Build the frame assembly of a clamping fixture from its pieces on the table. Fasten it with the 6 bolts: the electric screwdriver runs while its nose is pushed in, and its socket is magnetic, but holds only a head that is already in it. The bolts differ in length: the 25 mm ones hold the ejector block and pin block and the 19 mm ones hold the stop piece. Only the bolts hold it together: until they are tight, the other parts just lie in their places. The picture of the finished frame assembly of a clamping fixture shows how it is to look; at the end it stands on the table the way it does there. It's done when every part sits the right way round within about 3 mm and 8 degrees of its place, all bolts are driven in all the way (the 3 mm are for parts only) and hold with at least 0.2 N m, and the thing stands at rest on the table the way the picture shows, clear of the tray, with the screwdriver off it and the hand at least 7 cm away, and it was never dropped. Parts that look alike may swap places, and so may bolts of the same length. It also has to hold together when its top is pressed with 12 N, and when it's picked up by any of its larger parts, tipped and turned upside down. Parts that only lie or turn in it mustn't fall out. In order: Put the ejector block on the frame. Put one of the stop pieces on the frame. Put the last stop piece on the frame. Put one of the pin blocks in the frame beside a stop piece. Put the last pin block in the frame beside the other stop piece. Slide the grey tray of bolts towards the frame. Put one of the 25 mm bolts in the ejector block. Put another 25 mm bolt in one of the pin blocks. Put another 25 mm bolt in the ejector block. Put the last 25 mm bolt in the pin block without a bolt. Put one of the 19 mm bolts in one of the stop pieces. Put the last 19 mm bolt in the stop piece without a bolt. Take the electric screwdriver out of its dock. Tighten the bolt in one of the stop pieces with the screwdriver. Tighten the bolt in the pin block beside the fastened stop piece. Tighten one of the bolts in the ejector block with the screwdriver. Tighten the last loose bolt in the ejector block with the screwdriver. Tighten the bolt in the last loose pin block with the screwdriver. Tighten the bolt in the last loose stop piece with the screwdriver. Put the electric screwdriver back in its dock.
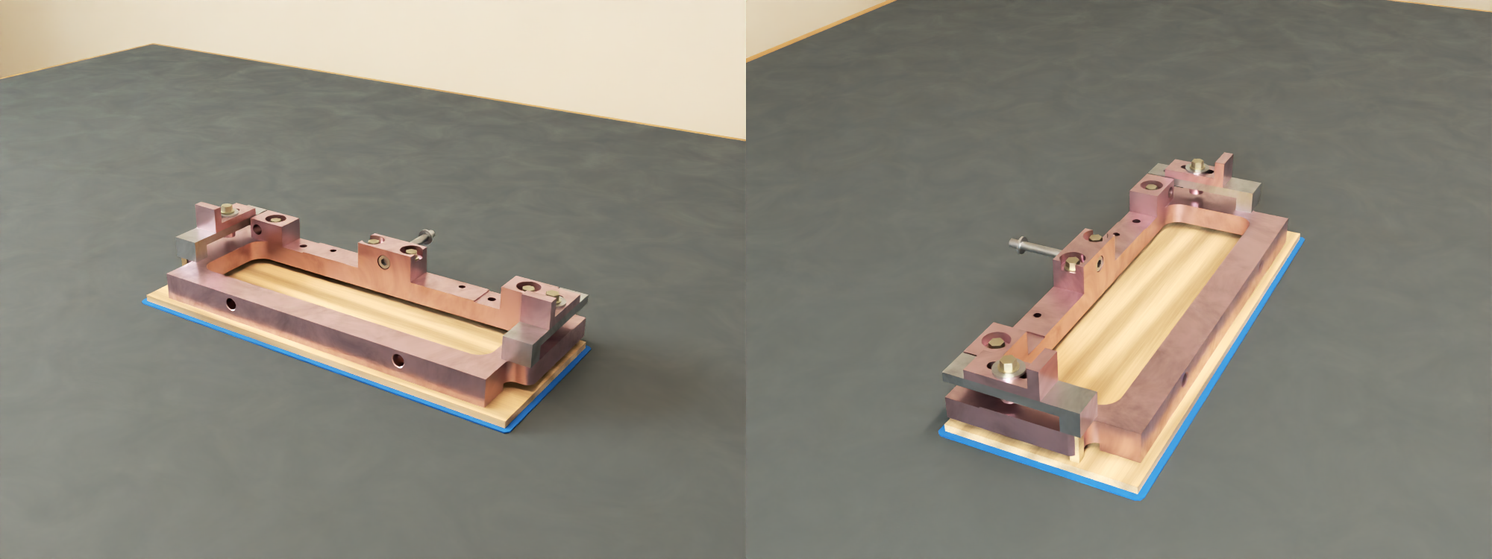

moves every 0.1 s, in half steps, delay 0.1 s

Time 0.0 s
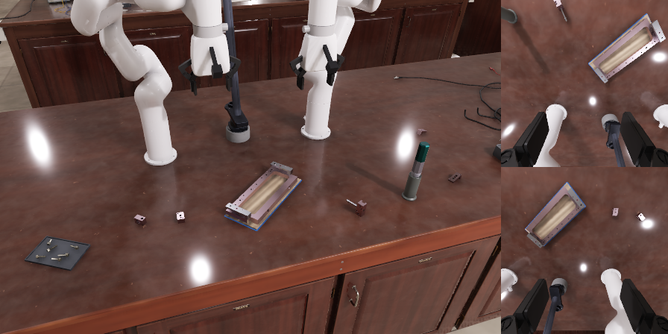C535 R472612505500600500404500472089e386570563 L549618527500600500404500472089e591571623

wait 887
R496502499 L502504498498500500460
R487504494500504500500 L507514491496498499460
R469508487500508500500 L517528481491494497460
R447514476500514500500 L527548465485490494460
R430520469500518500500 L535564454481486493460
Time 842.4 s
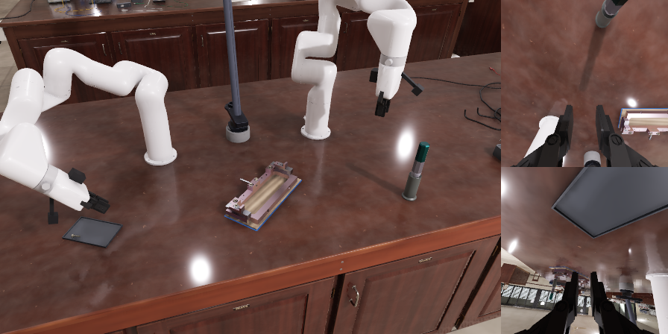C535 R389682461565573522455514588016e342616552 L608643536500600500445500416030e585574640

R409514477509544472500
R420526481506540475500
R443546487505528481500
R470560491502516487500
R493554495
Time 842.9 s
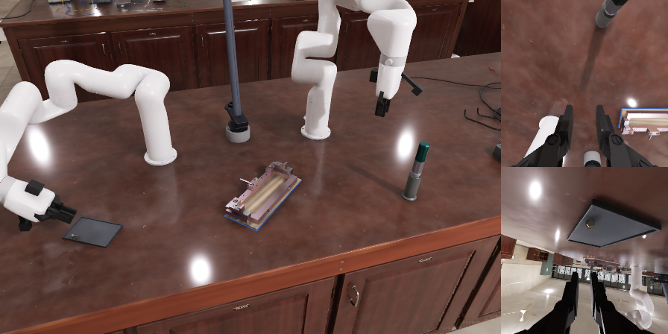C535 R367687455584554499493512599016e338629557 L608643536500600500445500416030e585574640

R496540501500502500500
R500518498
hold
hold
hold
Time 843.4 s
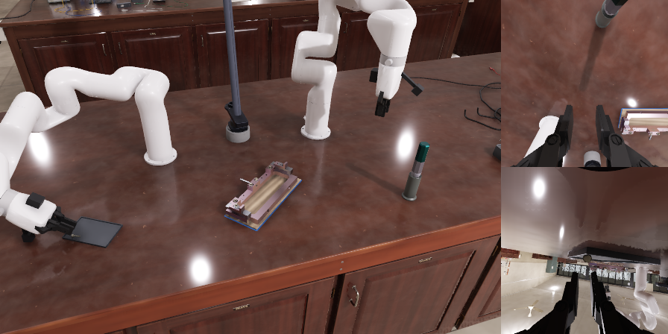C535 R366696455586551497496512599016e337634556 L608643536500600500445500416030e585574640

hold
hold
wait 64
R500506502
R500512502
R500520502
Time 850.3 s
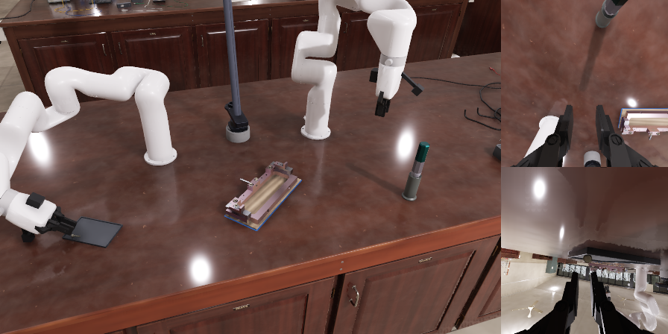C535 R366697455586552497496512599016e337634556 L608643536500600500445500416030e585574640

R500520502
R500518502
R500512500
R500508500
hold
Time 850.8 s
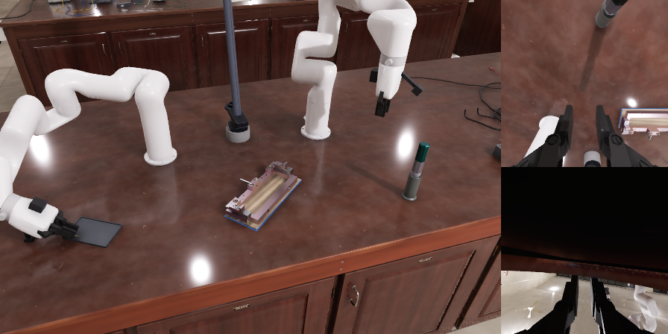C535 R366701455586552497496512599016e337636556 L608643536500600500445500416030e585574640

hold
R500500500500502500484
hold
R498500500500500500500
hold
R500500498
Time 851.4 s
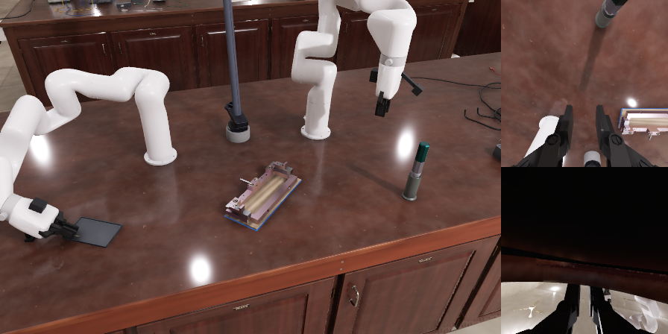C535 R366701455586552497497512599011e337636556 L608643536500600500445500416030e585574640

hold
hold
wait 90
R500492502
R500478502
R507456505498496502500
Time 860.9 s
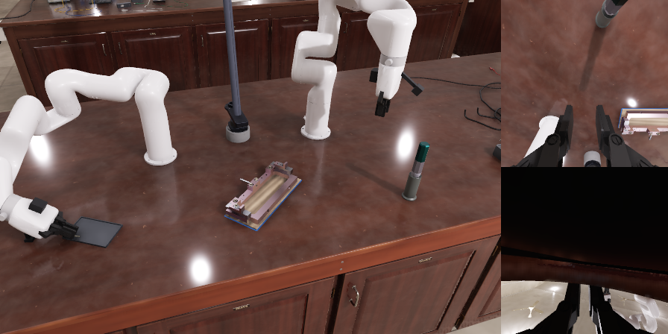C535 R366701455586551497496512599011e337636556 L608643536500600500445500416030e585574640

R520434513499490504500
R547434525498478511500
R573458538497466519500
R595482549495456521500
R598494552492454524500
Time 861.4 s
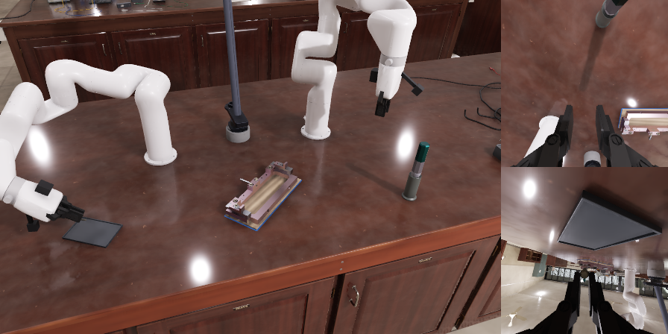C535 R375688460581558508481513597011e338626558 L608643536500600500445500416030e585574640

R596498553490454524500
R596496551488454522500
R594494551485454521500
R592498551485456519500
R596498553485456519500
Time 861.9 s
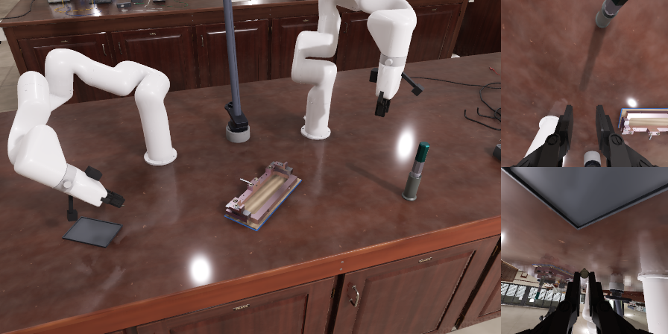C535 R401686474558575531440514579011e341616556 L608643536500600500445500416030e585574640

R594498549483458519500
R595496549481456517500
R592498549480456514500
R594496551480456512500
R598496552478456512500
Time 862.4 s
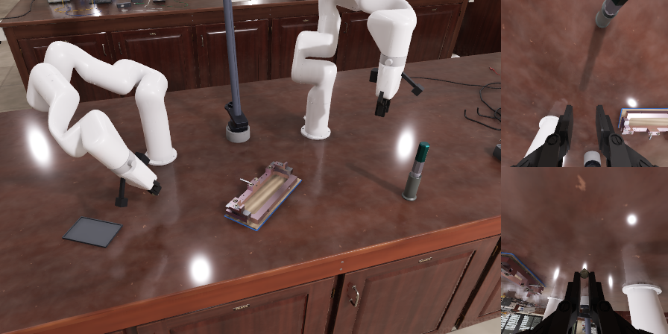C535 R426686488531588536412512546011e345608549 L608643536500600500445500416030e585574640

R596496551475458510500
R598500552475456506500
R598500550474456504500
R597496546476458504500e550474439
R595494545476460502500
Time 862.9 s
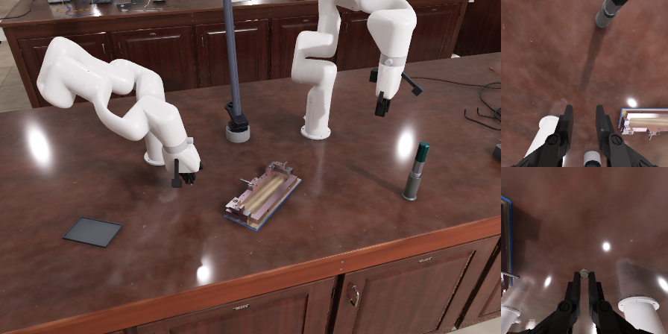C535 R452686501510597524400509504011e355600536 L608643536500600500445500416030e585574640

R597494548474458500500
R598496550473456498500e574470449
R597496546475458496500
R601494546476458492500
R601494548476458490500e591468474
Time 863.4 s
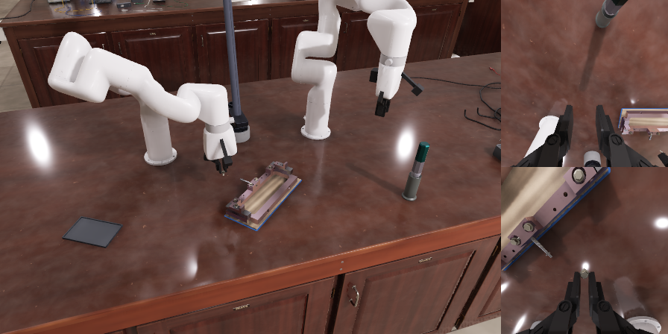C535 R478684514503600504407504465011e374592521 L608643536500600500445500416030e585574640

R602494550476460490500
R601492548476460488500e592472492
R603490547479460485500
R605490545479460483500
R596500542481462483500e582486506
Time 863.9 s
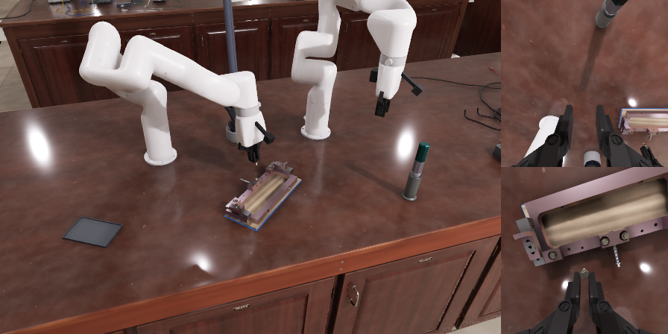C535 R505683528514598486427500432011e400584517 L608643536500600500445500416030e585574640

R581514537485466484500
R554526521490478488500
R528528509
R506524497
hold
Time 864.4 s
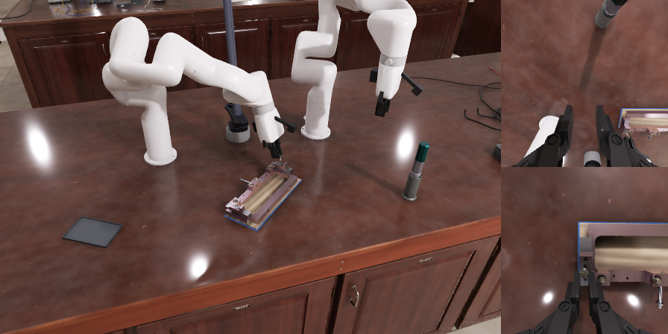C535 R523687537528594479446498416011e418582519 L608643536500600500445500416030e585574640

hold
hold
hold
hold
hold
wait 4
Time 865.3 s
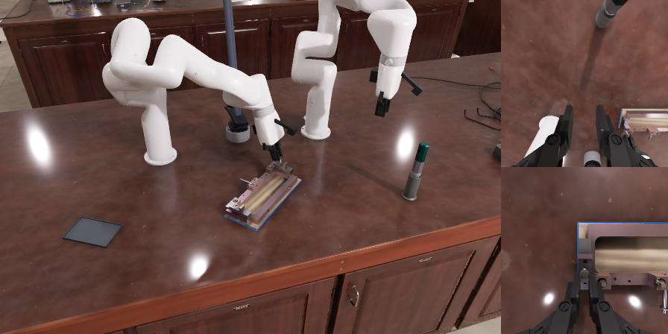C535 R523688536529593479446498416011e418582519 L608643536500600500445500416030e585574640

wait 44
R500502498
R500504498
R500506498
R500506500
R500506500
hold
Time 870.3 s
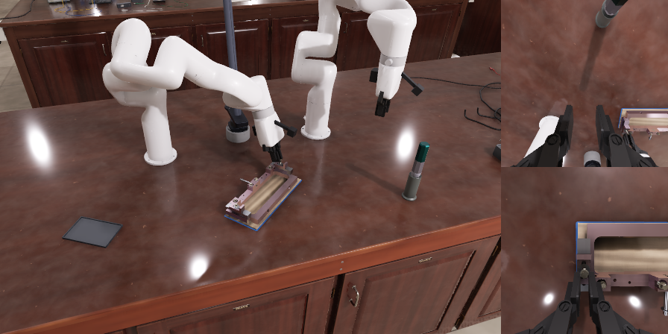C535 R523690535529593479445498416011e419583518 L608643536500600500445500416030e585574640

R500502500
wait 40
R500502500
R500504500
R500504500
R500504500500500500514
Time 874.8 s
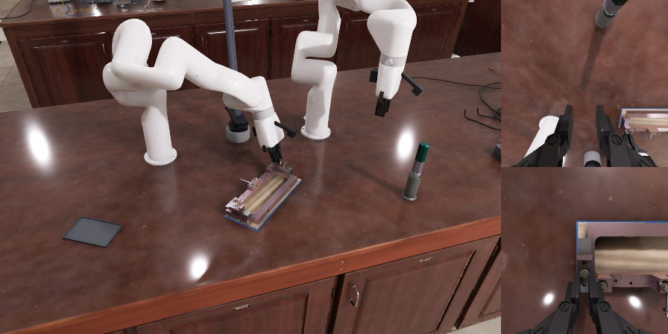C535 R523690536529594479446498416011e419583518 L608643536500600500445500416030e585574640

R500504500500500500505
hold
hold
hold
hold
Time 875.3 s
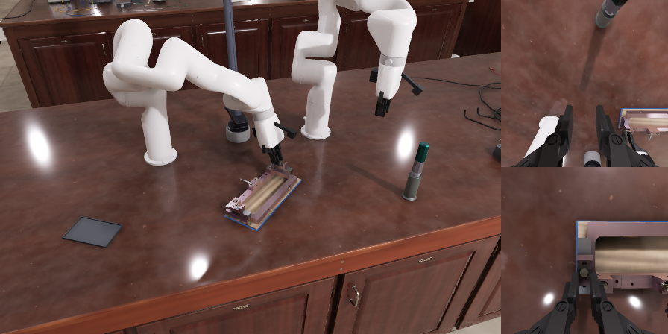C535 R523691536529593479446498416016e420583518 L608643536500600500445500416030e585574640

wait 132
R500498500 L500500500500500500520
R500488500 L505500493500496500500
R498470498 L510500486500490500500
R491444493500502500500 L520498474500482500500
R479426483502508502500 L530496462500474500500
R455432463503516506500e419502500 L537498453500468500500
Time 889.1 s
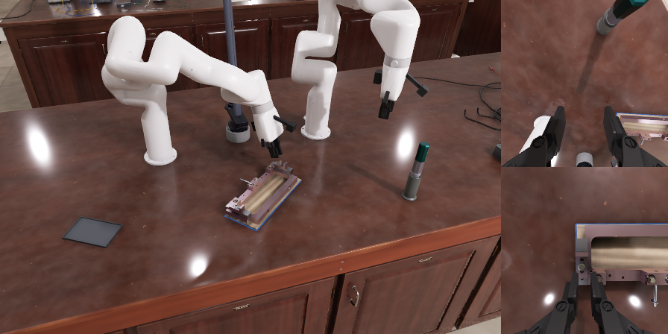C535 R521682535529593479445498417016e415581520 L611643532500600500454500411050e584572636

R435446442505522507500 L540500447500464500500
R424460432505526507500 L539500445500462500500
R421464428505528507500 L541500442498462498500
R421470428507528507500e417526504 L541500444498462498500
R420470424507530507500 L542502446498462500500
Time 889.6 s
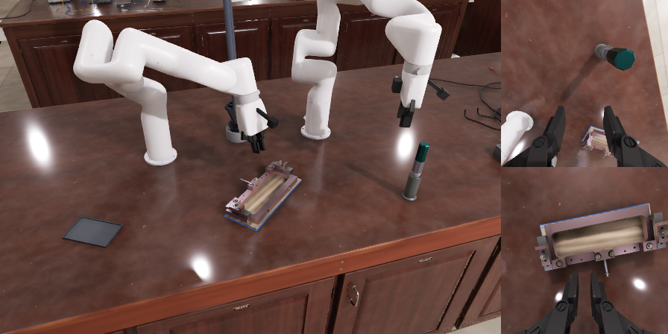C535 R504669519520595478428499430016e391584520 L621643518500600500486500401050e580567617

R416470423507530507500e425528515 L540502447500462500500
R415470427507528507500 L542502448500464500500
R415468429507530507500 L536514451498468500500
R417464431507528507500e448520527 L532528460498472498500
R417464429509530507500 L518532477500484498500
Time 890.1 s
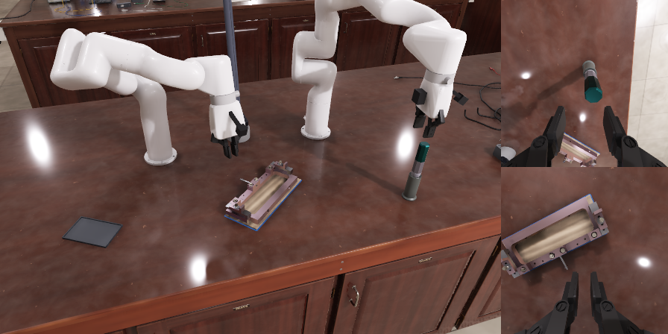C535 R482661500511597480413499451016e371591525 L632645504500600500518500402050e575568595

R421468430509528505500 L507524493
R423468430507528505500e474508525 L504514501498498500500
R421470428509528505500 L498508500
R421470428509528503500
R416468425509530503500e487500520
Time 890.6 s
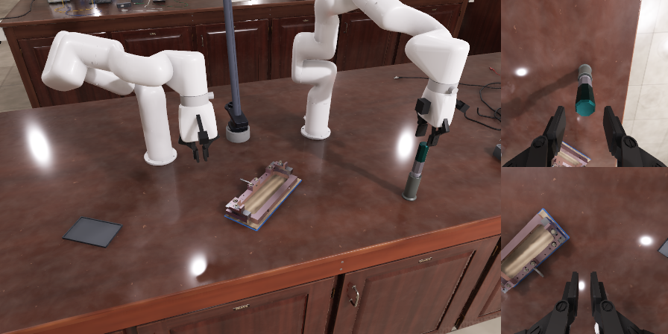C535 R461652481504599486403500475016e362595532 L633650502500600500523500403051e574569589

R421470428509528503500
R421470426509528503500
R421468426509528503500e507492503
R421466426508528501500
R421468428508528501500
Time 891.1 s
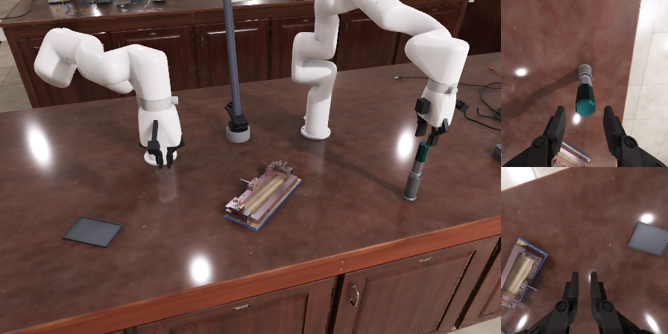C535 R439644462500600493400500501016e360594536 L633650502500600500523500403050e574569590

R425472432506528501500
R428486435506526499500e511498484
R440500445506522499500
R462518468
R488522490500504500500
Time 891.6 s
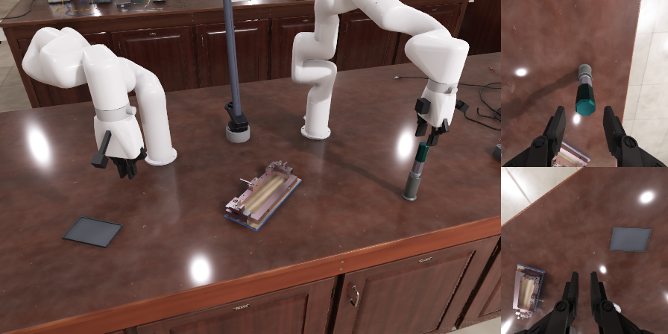C535 R421640445500600500403500523016e363593533 L633650502500600500523500403050e574569590

R498520498
hold
hold
R502500502
hold
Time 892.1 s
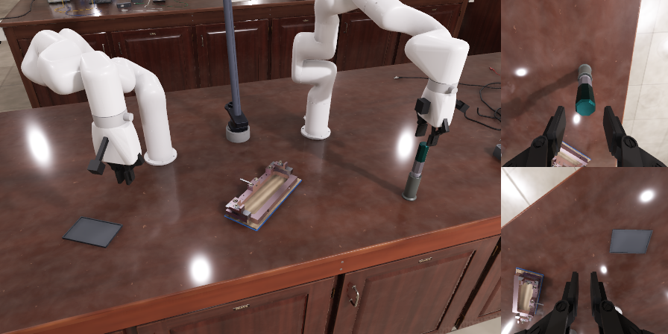C535 R420643445500600500403500524016e362594533 L633650502500600500523500403050e574569590

hold
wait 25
L500504500
L502512498
L502526498500498502500
L500542500
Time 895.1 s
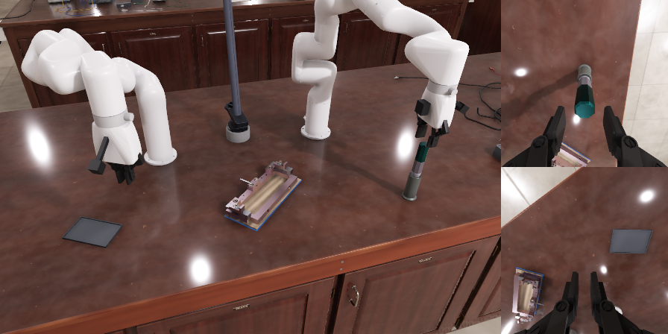C535 R421643445500600500403500524016e362593533 L633651502500600500523500403050e574569589

L500556502500498500500
L500560502
L500552502
L500536500
L500520500500500500500
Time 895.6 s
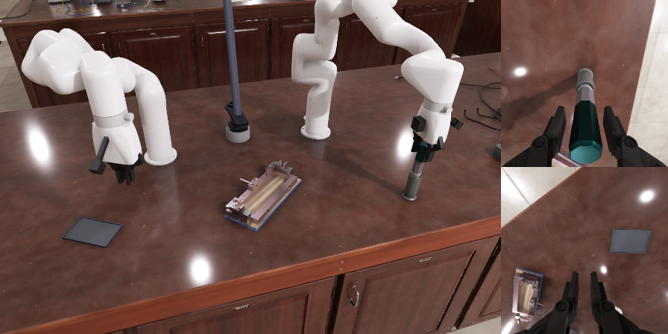C535 R421643445500600500403500524016e362593533 L634665502499600500524501403051e574571585

hold
hold
L500500500500500500460
L500500500500500500460
L500500500500500500460
hold
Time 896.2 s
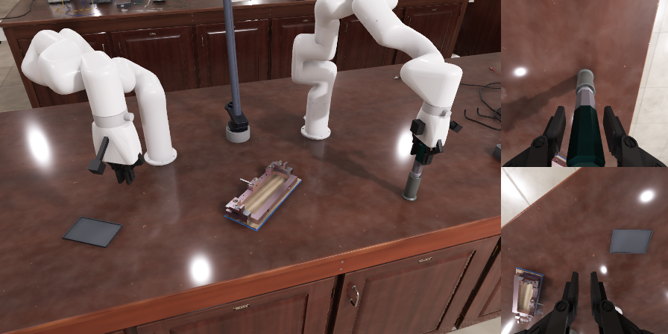C535 R421643445500600500403500524016e362593533 L634667502499600501524501403050e574571583

L500500500500500500460
L500500500500500500465
hold
hold
hold
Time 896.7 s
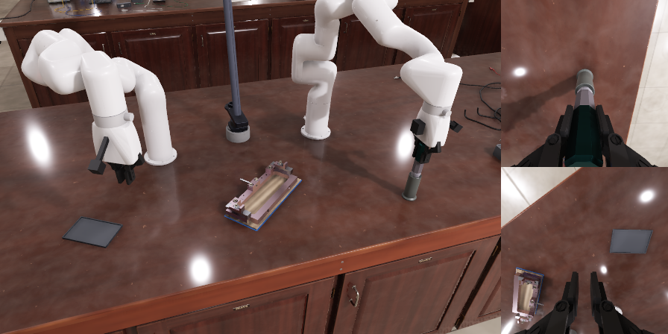C535 R421643445500600500403500524016e362593533 L634667502500600500524500403029e574571583

hold
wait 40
L498498500
L498486500
L498470500
L500438500
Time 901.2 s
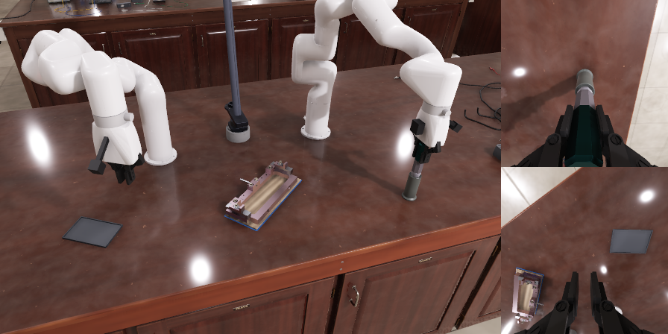C535 R421643445500600500403500524016e362593533 L633666502500600500524500403029e574571584

L502410498
L501390496
L489392496
L455416487
L418450482
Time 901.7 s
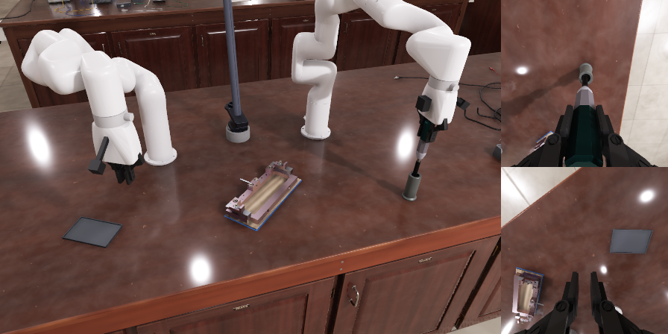C535 R421643445500600500403500524016e362593533 L633645502499600500525501403029e575569591

L391480478
L393490480
L389498480
L389498478
L387496479
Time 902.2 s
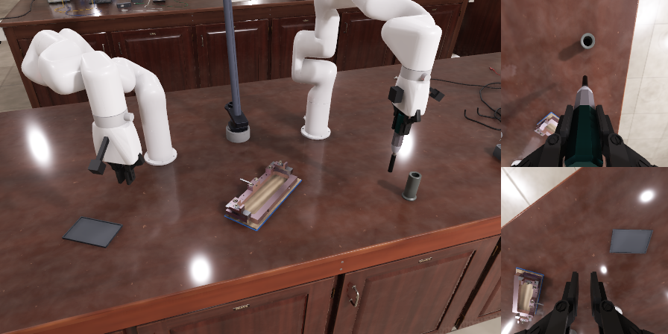C535 R421643445500600500403500524016e363593533 L607639498500600501525501403029e573567598

L389496478
L395496481
L391496480
L389496478
L389498478
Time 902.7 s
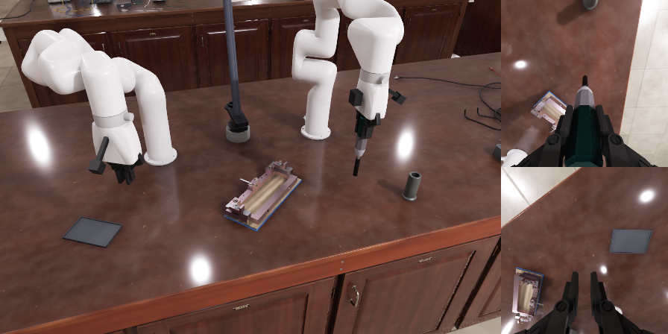C535 R421643445500600500403500524016e362593533 L578638492500600500525500403029e570567598

L393498480
L389498480
L387498483
L393498480e463510474
L389498478
